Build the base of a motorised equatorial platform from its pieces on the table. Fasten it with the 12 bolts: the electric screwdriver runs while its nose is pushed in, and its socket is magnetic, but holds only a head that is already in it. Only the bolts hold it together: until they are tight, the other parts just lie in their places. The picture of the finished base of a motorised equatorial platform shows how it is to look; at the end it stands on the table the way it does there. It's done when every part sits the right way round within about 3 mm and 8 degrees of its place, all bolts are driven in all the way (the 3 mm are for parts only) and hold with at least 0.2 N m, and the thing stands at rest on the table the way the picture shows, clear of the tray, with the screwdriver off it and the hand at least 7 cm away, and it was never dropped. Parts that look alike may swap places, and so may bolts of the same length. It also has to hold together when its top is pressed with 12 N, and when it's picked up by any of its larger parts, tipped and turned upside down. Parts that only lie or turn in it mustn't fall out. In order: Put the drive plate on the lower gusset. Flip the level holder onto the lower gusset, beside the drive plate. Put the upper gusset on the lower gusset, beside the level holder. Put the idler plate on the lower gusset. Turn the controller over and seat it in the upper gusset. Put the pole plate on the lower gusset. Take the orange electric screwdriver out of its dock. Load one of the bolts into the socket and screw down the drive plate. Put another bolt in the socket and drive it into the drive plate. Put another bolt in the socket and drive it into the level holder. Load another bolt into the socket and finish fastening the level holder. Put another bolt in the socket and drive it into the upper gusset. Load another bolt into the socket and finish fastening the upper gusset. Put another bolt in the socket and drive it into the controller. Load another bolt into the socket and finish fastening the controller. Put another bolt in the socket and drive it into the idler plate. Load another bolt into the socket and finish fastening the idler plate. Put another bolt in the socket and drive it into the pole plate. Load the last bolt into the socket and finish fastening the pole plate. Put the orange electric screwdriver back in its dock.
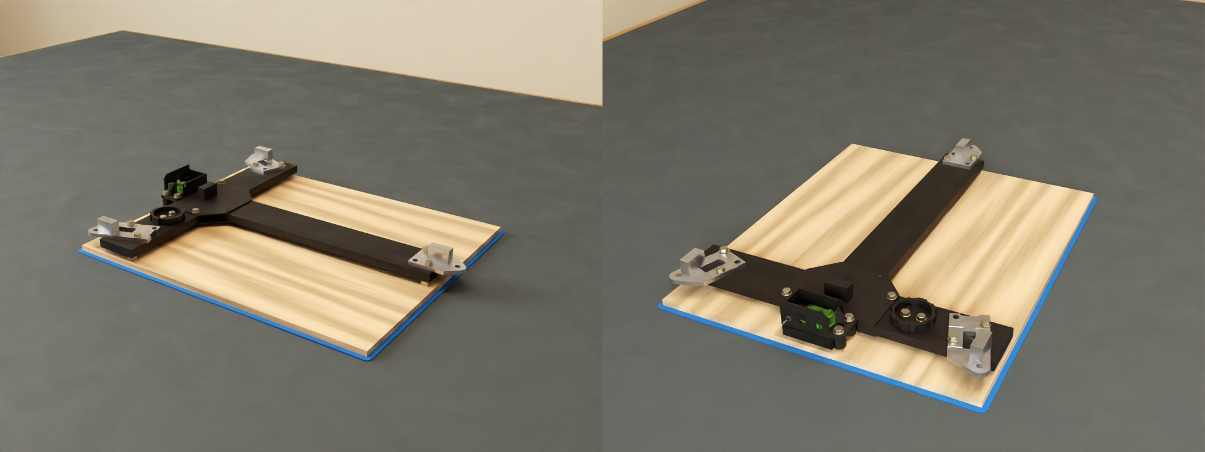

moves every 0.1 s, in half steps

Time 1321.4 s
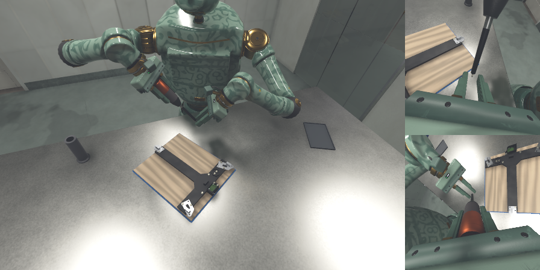C547 R473608396558582503459532415035e382586429 L494639397432573496494500600022e590638418

hold
hold
hold
hold
hold
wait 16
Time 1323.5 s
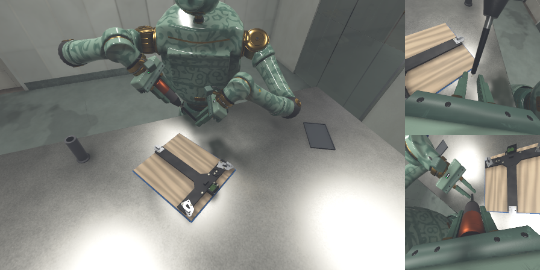C547 R473608396558582503459532415035e382586429 L494639397432573496494500600022e590638418

hold
hold
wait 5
R494492500501500502500 L511492501499500498500
R486484495500500506500 L523482500501498496500
R479484483499502521500 L548478500503492489500
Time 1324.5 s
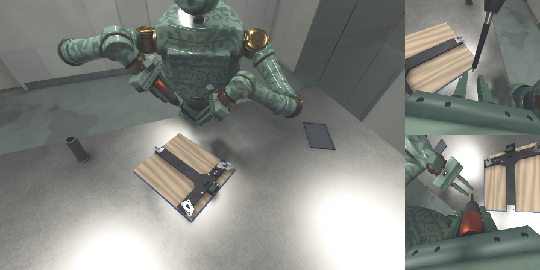C547 R472606395556583503458532415035e383585429 L496638397433574495493500600022e592635418

R473494468500504537500 L572480499507484480500
R469500454498506548500 L593482500511478470500
R465504447497506557500 L603484499513474465500
R466510449496506555500 L605488499513474463500e551424511
R470518458496506547500 L605492497514474461500
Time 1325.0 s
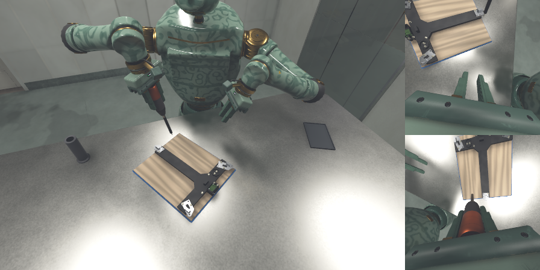C547 R463608383514599501445509417035e397570423 L521633396456590492472495596022e607616420

R478524471498504532500 L605496499514472461500
R488524487498502517500 L606498503514472461500
R498518499 L602502504513474463500
L596504501512476466500
L577504502509482473500
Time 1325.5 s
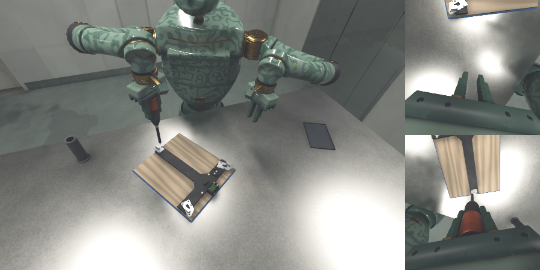C547 R460614379499600500443499418035e402569421 L548634396490599497448498585022e617601427

L551502503507488481500
L528500503505492488500
hold
hold
hold
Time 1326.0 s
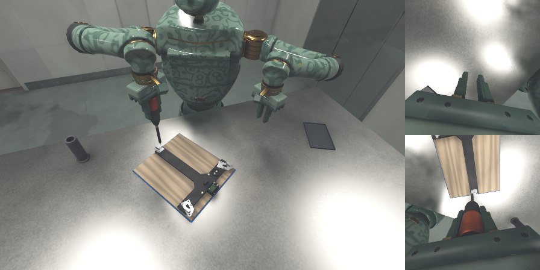C547 R460614379499600500443499418035e402569421 L556635396500600500442500582022e618598428

hold
hold
hold
hold
hold
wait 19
